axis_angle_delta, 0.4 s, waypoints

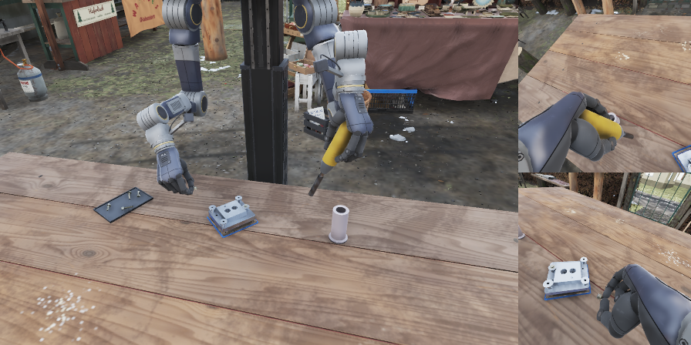R 457 -69 69, -14 41 -90, 96 28 -3, 0, tips 18 40 106, 19 55 107, 6 45 63, -10 43 56, -22 42 51. L 453 319 239, 3 -40 -92, -63 -72 30, 28, tips 16 -24 124, 22 -68 125, 6 -67 123, -10 -43 57, -21 -42 51. Base. Camera 1216 359 662, -81 -24 -54, -26 96 -4

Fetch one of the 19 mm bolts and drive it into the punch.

right position: 0.7 4.7 0.7; rotation: 0.68 0.16 0.72 7.0; thumb: 0.0 0.3 -0.1; index: 0.1 -0.5 -0.4; ring: 0.0 0.0 0.0; little: 0.0 0.0 0.0
left position: -2.7 -3.2 -1.8; rotation: -0.70 0.14 0.70 23.5; gripper: 1.4; thumb: 0.2 -2.8 -1.0; index: -0.1 0.9 -0.2; middle: 0.0 0.9 -0.4; ring: 0.0 0.0 0.0; little: 0.1 0.1 0.1
base: 0.0 0.0 0.0
